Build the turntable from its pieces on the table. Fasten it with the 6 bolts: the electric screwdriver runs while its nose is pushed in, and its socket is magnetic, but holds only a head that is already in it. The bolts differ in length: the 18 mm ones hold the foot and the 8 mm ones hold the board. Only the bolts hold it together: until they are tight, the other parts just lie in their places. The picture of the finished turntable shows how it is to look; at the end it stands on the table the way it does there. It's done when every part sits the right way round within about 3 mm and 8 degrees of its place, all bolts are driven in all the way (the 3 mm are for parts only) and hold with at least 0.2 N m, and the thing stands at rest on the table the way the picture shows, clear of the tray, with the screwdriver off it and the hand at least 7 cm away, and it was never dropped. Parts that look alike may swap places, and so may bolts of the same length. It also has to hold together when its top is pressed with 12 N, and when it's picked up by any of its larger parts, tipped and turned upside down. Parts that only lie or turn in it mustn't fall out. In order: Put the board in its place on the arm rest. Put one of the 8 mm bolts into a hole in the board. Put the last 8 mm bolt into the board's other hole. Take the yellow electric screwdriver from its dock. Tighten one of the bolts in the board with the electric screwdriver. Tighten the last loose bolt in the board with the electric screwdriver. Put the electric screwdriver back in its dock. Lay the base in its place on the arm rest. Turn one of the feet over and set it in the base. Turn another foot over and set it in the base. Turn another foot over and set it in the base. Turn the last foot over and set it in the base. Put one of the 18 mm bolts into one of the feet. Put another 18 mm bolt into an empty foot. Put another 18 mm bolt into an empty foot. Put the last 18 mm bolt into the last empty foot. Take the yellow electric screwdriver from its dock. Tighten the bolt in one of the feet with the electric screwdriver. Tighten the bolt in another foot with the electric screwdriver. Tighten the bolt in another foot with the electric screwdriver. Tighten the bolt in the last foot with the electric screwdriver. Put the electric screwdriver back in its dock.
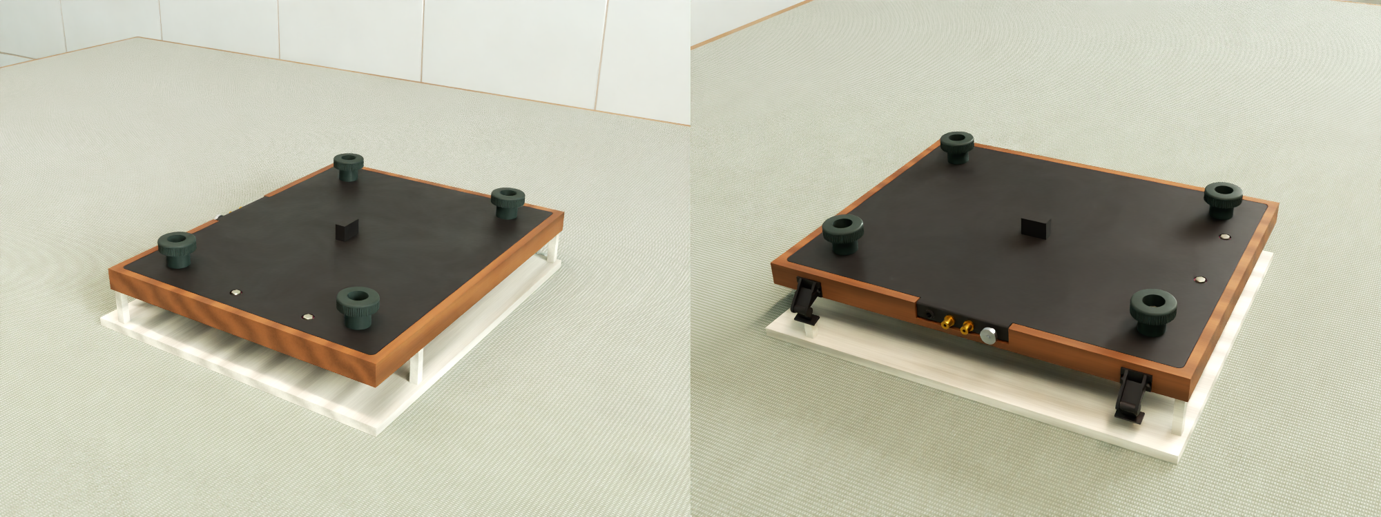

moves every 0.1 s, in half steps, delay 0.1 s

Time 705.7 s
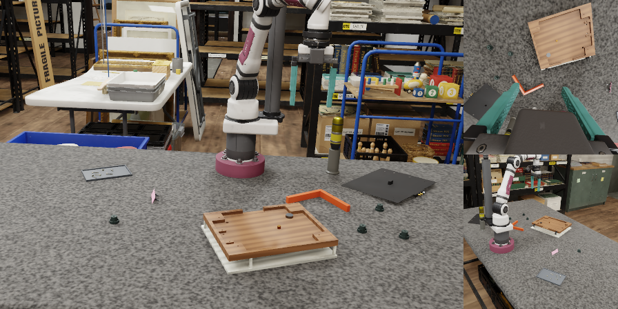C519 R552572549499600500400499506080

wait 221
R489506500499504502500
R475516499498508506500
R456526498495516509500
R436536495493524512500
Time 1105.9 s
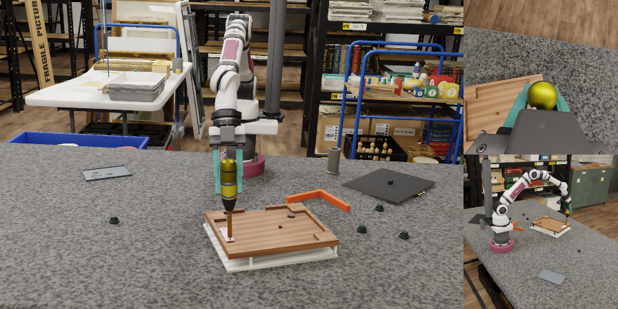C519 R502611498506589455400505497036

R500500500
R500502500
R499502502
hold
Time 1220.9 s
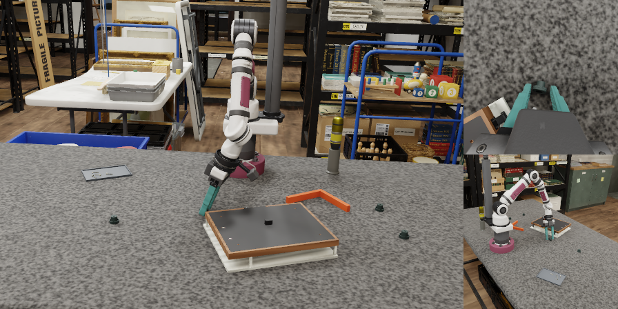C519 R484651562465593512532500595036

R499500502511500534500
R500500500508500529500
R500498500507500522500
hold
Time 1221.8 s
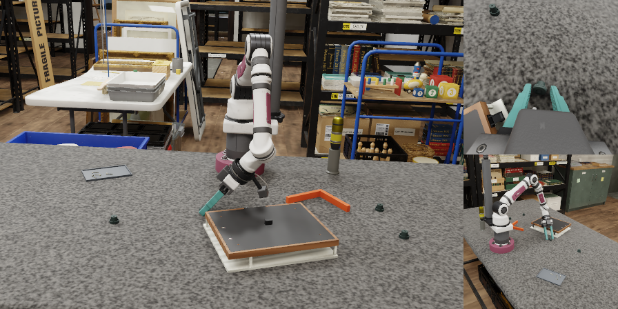C519 R484650562442580519532501595033

R500500500500500500495
hold
R500500500500500500495
hold
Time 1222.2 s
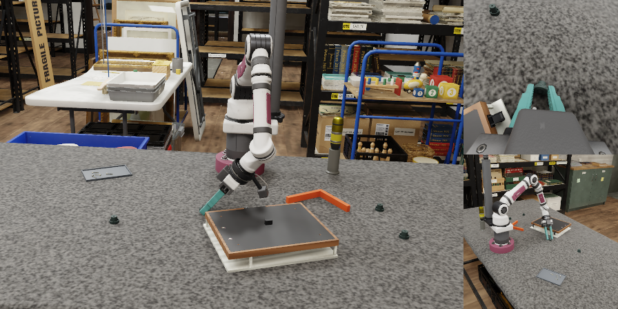C519 R484650562442580519532501595025

R500500500500500500495
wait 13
R500498500
R501480498
R502460494497500497500
R508446479493504491500
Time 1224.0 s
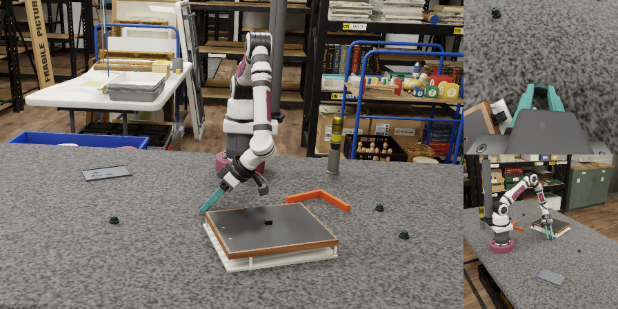C519 R484647561443580518532501595025

R512438462487506484500
R518440447483508478500
R522448438480508473500
R524456432478508473500
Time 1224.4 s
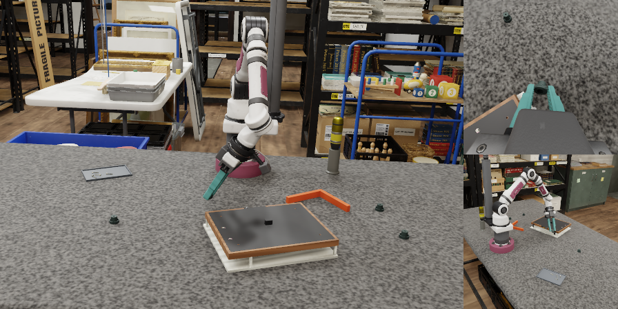C519 R488634552455588512537507593025

R524460430476510472500
R524466432479510471500
R524472432480510469500
R522480431480510469500
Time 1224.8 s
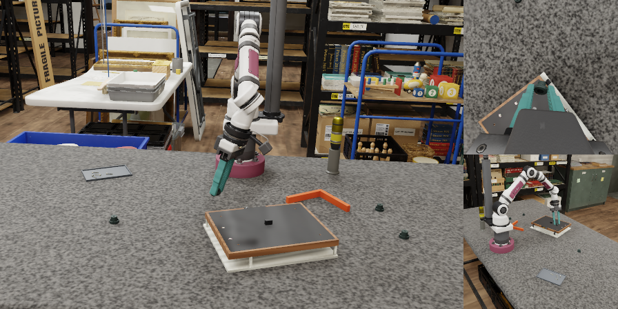C519 R493626538475597500545511588025

R520486435479510471500
R519494439481510471500
R520500441483510472500
R519504443485510473500
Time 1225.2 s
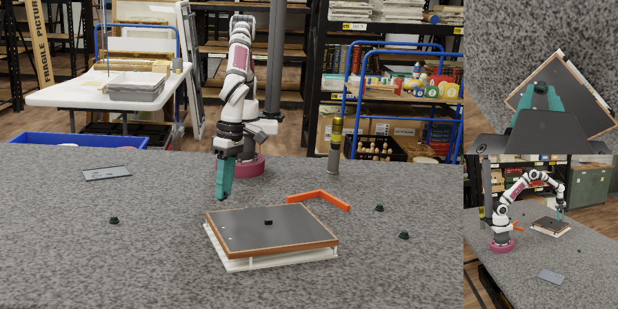C519 R498624524497599488555512583025

R518506447484508475500
R517508451486508475500
R515510454488508476500
R515514461489506479500
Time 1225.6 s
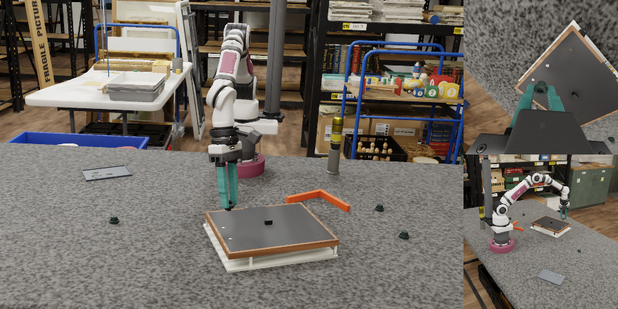C519 R502625513514597479562509578025

R513516466491504484500
R511516470493506485500
R510516474493506485500
R510516474492504486500
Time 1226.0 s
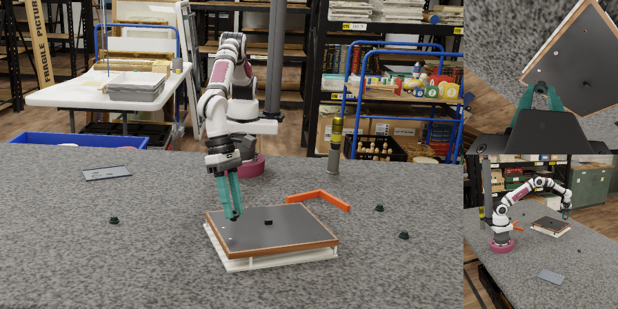C519 R506629506525593472566505575025

R508516473494504487500
R508516473494504487500
R509516476494504487500
R507522481495504490500
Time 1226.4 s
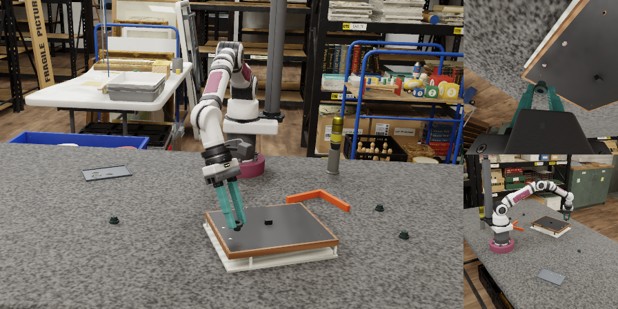C519 R508632500533589468568501573025

R502526488497502492500
R500528494
R501526498
R500516500
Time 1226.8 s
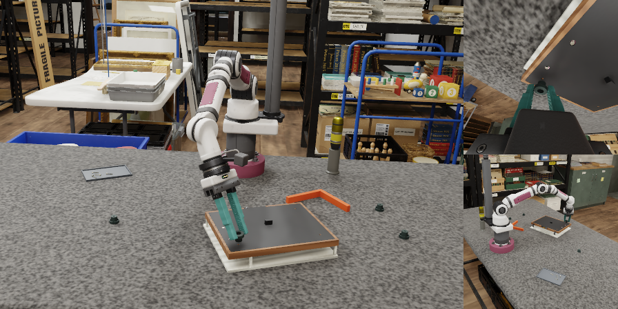C519 R508637498537586466569499573025

hold
hold
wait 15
R501500503
R502502505497498501500
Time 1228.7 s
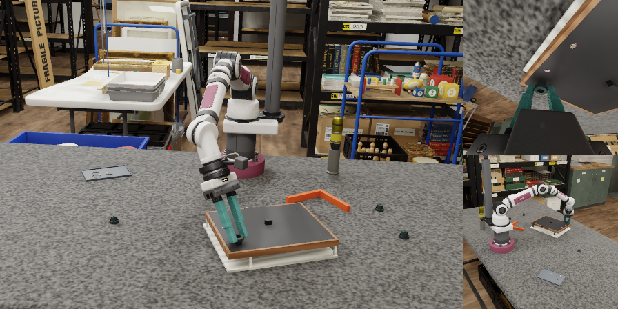C519 R508639498537586466569499573025

R503502503497496501500
R502504501
hold
hold
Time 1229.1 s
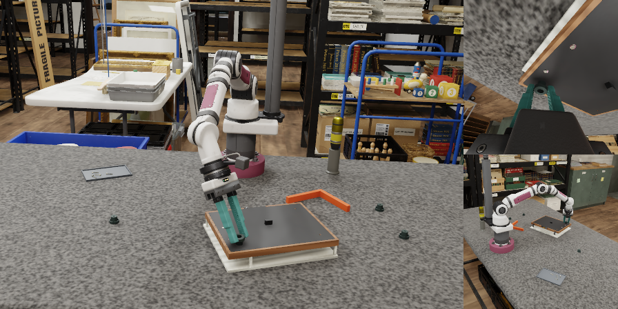C519 R509639498537586465568501574025

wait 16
R500500500500500500514
R500500500500500500513
hold
hold
hold
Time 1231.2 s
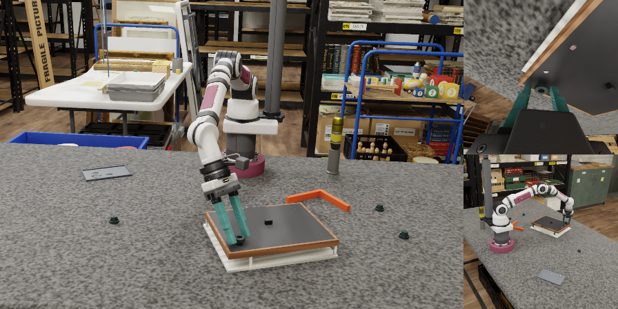C519 R509639498537586465568501574038

hold
R500492500
R497480501
R497472501
R500472500
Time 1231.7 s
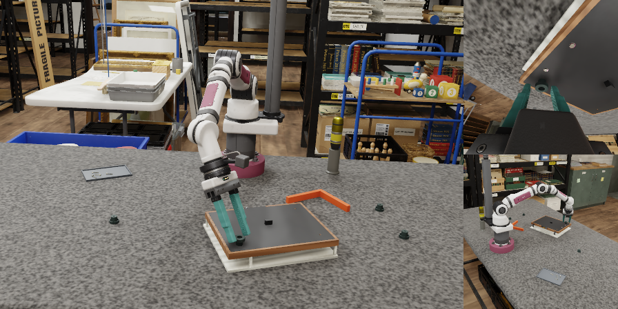C519 R509637498537586465568501574038

R500480500
hold
hold
hold
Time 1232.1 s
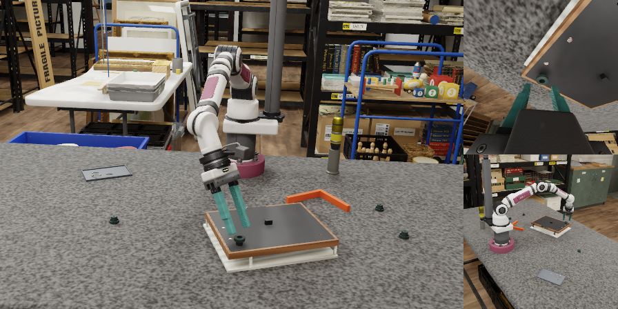C519 R509633498537586465568501574038

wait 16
R501508498
R503516499501500498500
R503522499
R502522501
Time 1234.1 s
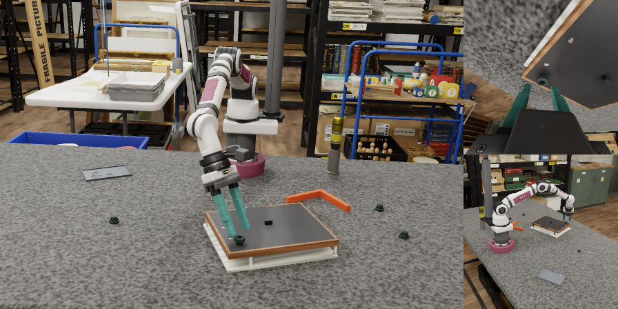C519 R509635498537586466567500574038

R502518501
R499516502
R497510501
R500504500
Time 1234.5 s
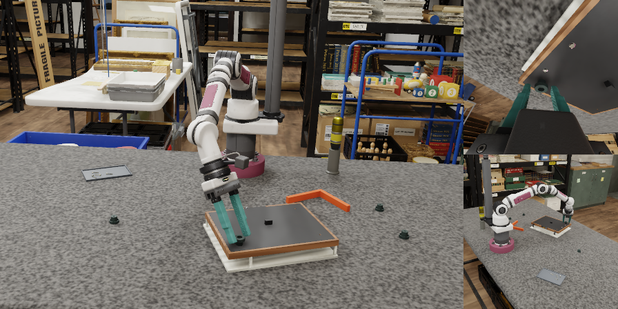C519 R509639498538586466567500574038

hold
R500500500500500500495
hold
hold
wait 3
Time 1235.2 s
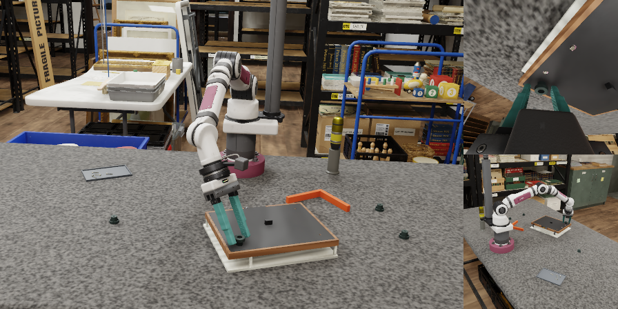C519 R509640498538586466568500574038

hold
R500500500500500500495
hold
R500500500500500500495
